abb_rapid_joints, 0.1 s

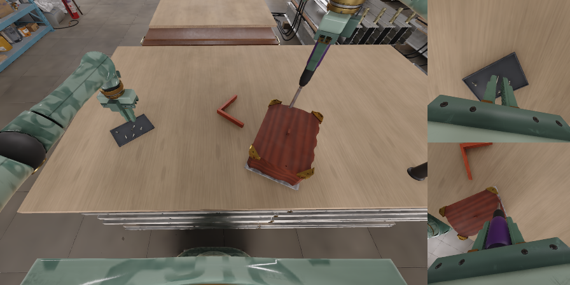R joints 107 35 -83 65 135 -128 21, 616 -282 268, 0 -1 -100, 82 -57 0, 34. L joints 67 32 -48 63 94 -117 55, 607 323 47, -1 0 -100, -3 -100 0, 12. Torso joints 266. Base. Head 0 56. Camera 169 0 528, 56 0 -83, 0 -100 0
T_ROB_R: MoveAbsJ [106.7,34.9,-82.5,64.9,135.4,-127.9,20.6], vmax, fine, tool0;
T_ROB_R: g_MoveTo 34.1;
T_ROB_L: MoveAbsJ [66.7,32.5,-47.6,62.9,94.3,-117.0,55.5], vmax, fine, tool0;
T_ROB_L: g_MoveTo 12.0;
Set_torso [266.1];
Set_base [0.0,0.0,0.0];
Set_head [0.0,56.0];

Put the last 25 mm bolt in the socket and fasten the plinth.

T_ROB_R: MoveAbsJ [108.3,34.4,-83.2,64.0,137.3,-129.5,21.5], vmax, fine, tool0;
T_ROB_R: g_MoveTo 24.4;
T_ROB_L: MoveAbsJ [66.6,32.4,-47.6,62.8,94.2,-116.9,55.3], vmax, fine, tool0;
Set_base [0.0,0.1,0.0];
Set_head [0.1,55.9];
